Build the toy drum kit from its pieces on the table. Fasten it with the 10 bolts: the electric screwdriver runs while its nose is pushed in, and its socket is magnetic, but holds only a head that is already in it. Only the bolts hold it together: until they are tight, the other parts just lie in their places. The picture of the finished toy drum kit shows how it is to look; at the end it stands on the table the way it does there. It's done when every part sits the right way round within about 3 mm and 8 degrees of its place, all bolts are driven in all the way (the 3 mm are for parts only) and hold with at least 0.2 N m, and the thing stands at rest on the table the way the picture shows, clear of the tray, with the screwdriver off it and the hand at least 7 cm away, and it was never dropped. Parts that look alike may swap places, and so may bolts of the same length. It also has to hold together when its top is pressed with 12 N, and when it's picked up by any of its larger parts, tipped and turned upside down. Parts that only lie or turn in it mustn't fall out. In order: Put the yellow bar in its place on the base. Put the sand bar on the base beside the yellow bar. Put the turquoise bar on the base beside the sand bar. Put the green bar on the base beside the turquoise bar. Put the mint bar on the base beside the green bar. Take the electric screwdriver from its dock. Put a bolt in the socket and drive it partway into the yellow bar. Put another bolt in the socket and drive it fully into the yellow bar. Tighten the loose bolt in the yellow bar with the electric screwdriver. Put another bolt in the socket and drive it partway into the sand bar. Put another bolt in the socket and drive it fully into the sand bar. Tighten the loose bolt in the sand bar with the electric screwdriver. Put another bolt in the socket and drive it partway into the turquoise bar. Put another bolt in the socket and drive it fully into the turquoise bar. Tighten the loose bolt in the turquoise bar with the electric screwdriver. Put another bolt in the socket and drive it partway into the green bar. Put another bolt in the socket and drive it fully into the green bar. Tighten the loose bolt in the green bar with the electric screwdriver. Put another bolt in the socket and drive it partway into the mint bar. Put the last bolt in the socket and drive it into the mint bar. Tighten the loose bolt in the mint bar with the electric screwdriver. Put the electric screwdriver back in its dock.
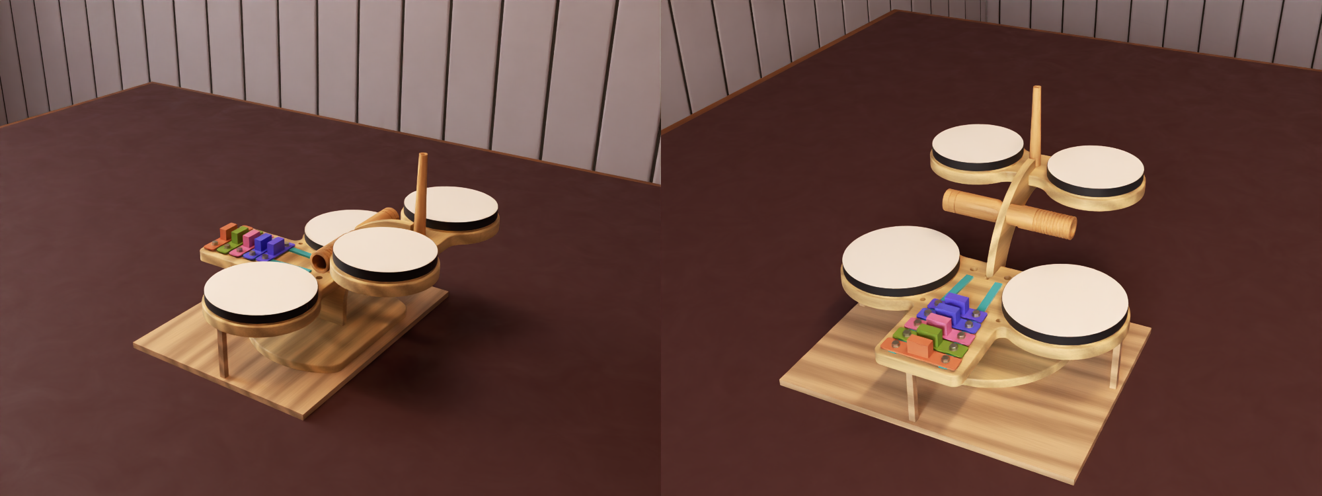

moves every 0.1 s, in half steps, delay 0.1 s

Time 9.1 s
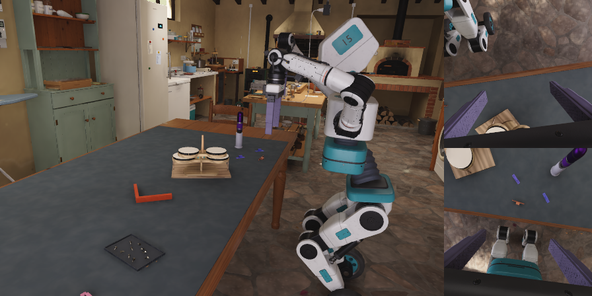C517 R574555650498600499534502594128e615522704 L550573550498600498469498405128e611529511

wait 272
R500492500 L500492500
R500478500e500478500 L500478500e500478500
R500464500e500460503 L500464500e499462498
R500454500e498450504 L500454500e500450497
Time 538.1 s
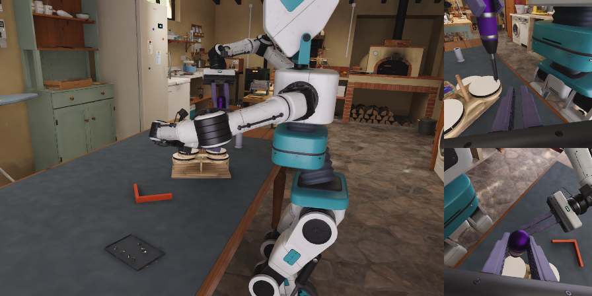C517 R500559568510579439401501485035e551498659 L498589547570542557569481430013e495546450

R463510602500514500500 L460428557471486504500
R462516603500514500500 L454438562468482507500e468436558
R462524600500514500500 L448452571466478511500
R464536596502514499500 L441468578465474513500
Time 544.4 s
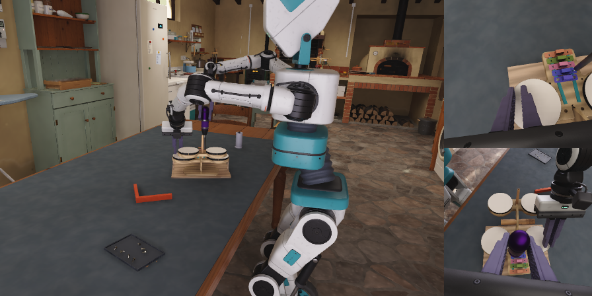C517 R483580614497579438400501507035e558513672 L454617606497587549599497511012e484533509

hold
hold
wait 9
R500502503
R501506504
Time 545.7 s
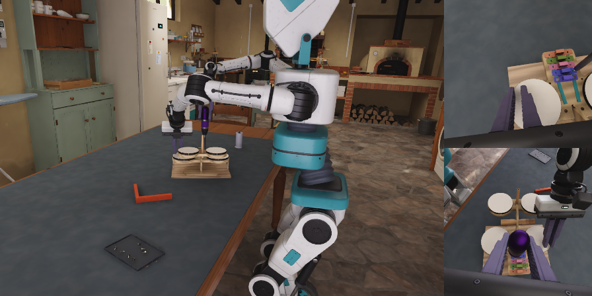C517 R483580614497579438400501507035e558513672 L454617606497587549599497511012e484533509

R500508503
R500506500
R500506500
R498506501
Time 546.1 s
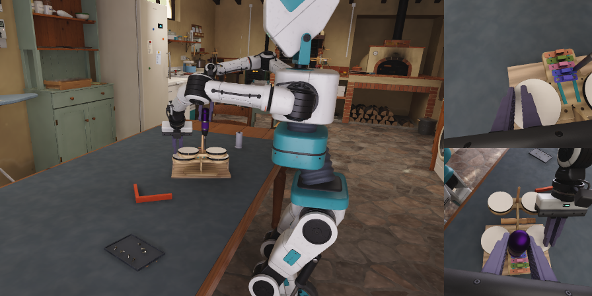C517 R483581615497579438400501507035e558514673 L454617606497587549599497511012e484533509

R498506501
R498506501
hold
hold
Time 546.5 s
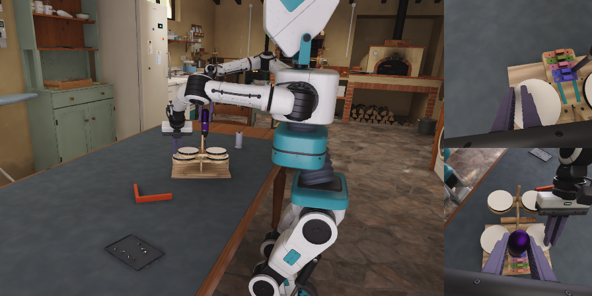C517 R483583615497579438400501507035e558514673 L454617606497587549599497511012e484533509

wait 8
R500500500
R500502500
hold
hold
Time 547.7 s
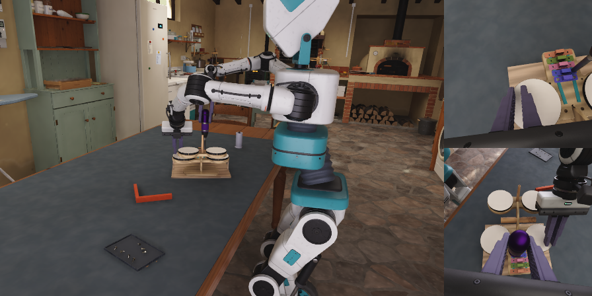C517 R483583615497579438400501507035e558515673 L454617606497587549599497511012e484533509

R498500501
R497500502
R497502500
hold
R502502499
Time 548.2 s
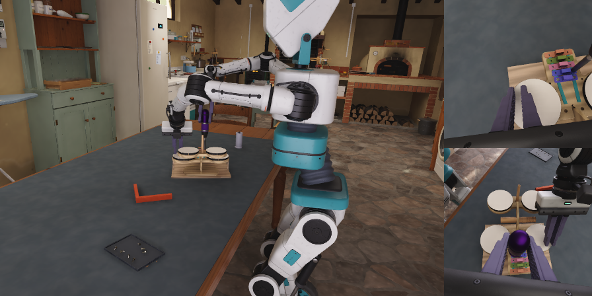C517 R483583615497579438400501507035e557515672 L454617606497587549599497511012e484533509

R503502500
R501502502
R500502503
R497502502
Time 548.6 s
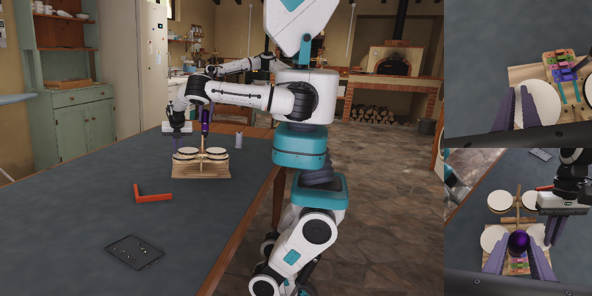C517 R483583615496578438400501507035e558515673 L454617606497587549599497511012e484533509

hold
R497504500
R500504500
hold
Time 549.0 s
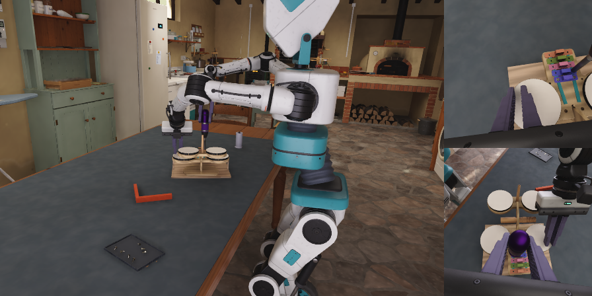C517 R483583615497578438400501507035e558515673 L454617606497587549599497511012e484533509

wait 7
R498502501
R498498501
hold
hold
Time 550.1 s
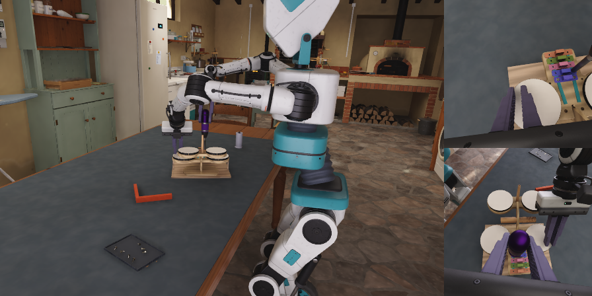C517 R483583615497578438400501507035e558515673 L454617606497587549599497511012e484533509

hold
R498500501
hold
R497500500
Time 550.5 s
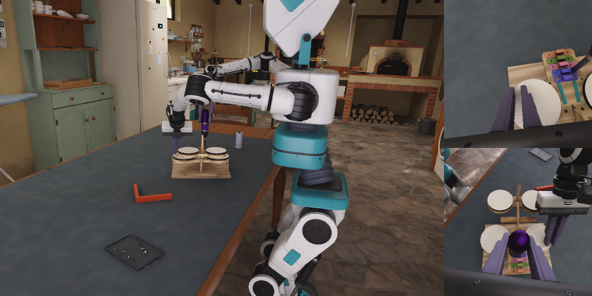C517 R483583615497579438400501507035e558515673 L454617606497587549599497511012e484533509

R499500498
R500500497
R502500499
R501500502
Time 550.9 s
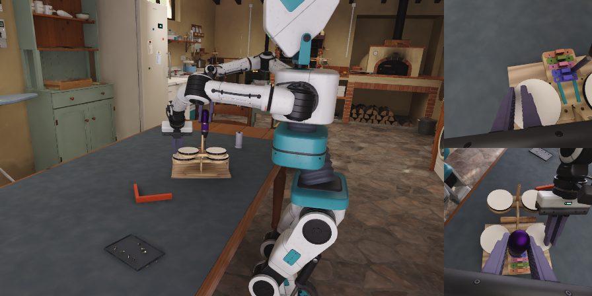C517 R483583615496579439400501507035e558514673 L454617606497587549599497511012e484533509

R500500503
R497500502
R497502500
hold
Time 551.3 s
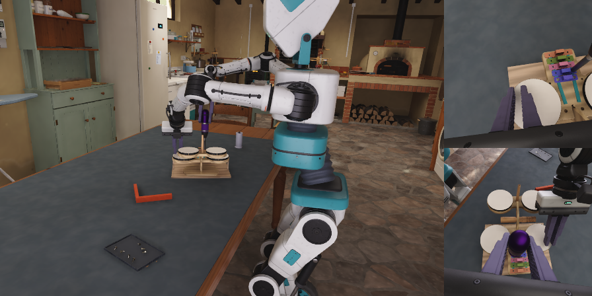C517 R483583615497579438400501507035e557515673 L454617606497587549599497511012e484533509

hold
R500502500
hold
hold
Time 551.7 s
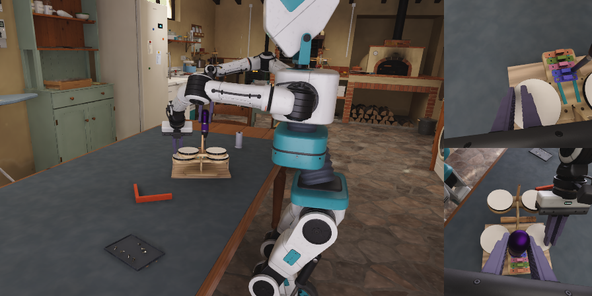C517 R483583615497579438400501507035e558515673 L454617606497587549599497511012e484533509

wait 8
R500506500
R500510500
R500512500
R500514500
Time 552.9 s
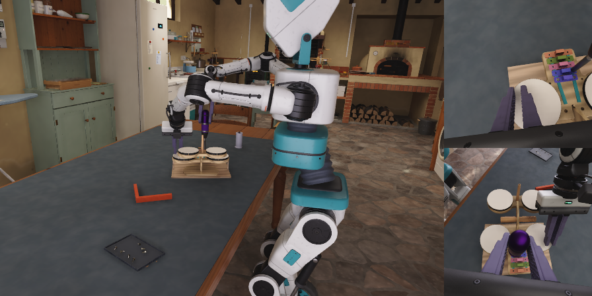C517 R483584615496579438400501507035e558515673 L454617606497587549599497511012e484533509

R500514500
hold
hold
R499512498
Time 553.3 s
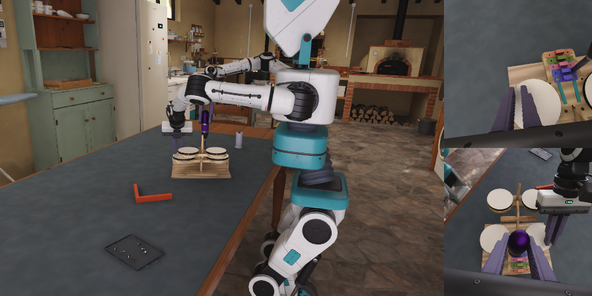C517 R483584615496579438400501507035e558515673 L454617606497587549599497511012e484533509

hold
hold
hold
hold
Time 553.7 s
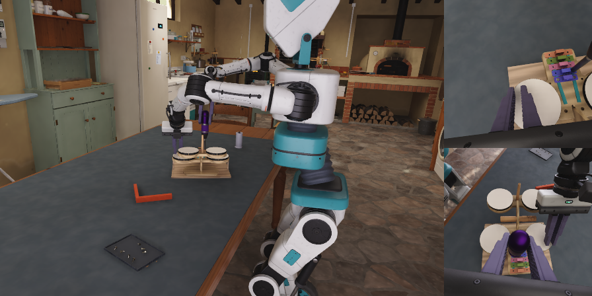C517 R483584615496579439400501507035e557515673 L454617606497587549599497511012e484533509

hold
hold
R500506500
R500502500
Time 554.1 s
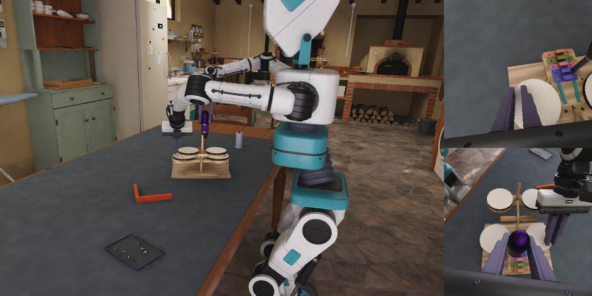C517 R483584615496579439400501507035e557515673 L454617606497587549599497511012e484533509

R499494498
R499486498
R499480498
R497470500
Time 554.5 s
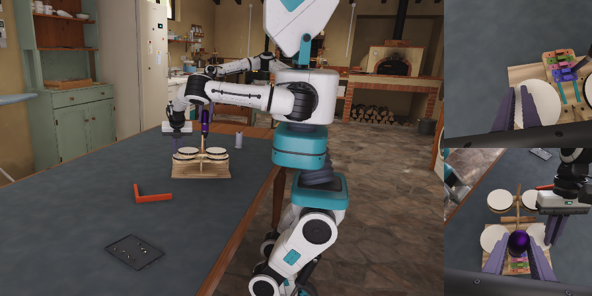C517 R483582615497579438400501507035e558514673 L454617606497587549599497511012e484533508

R498480501
hold
hold
R498498501
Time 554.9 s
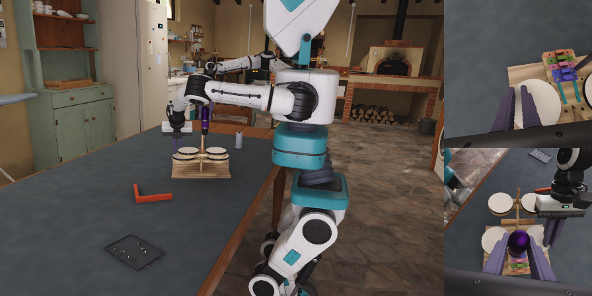C517 R483580615497579438400501507035e558514672 L454617606497587549599497511012e484533509

hold
hold
hold
hold
